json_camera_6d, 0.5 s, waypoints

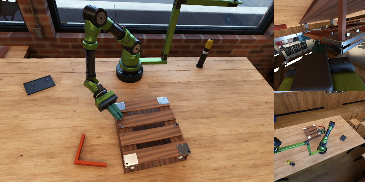R -80 115 808, 65 70 -28, 72 -47 51, 6. Camera 778, 8 -67 -74
{"arm": {"position": [-0.080, 0.115, 0.808], "rotation": [-0.227, 0.533, 0.815, 0.723, -0.469, 0.508], "gripper": 0.006}}

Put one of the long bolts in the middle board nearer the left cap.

{"arm": {"position": [-0.081, 0.115, 0.808], "rotation": [-0.231, 0.531, 0.816, 0.722, -0.469, 0.509], "gripper": 0.021}}
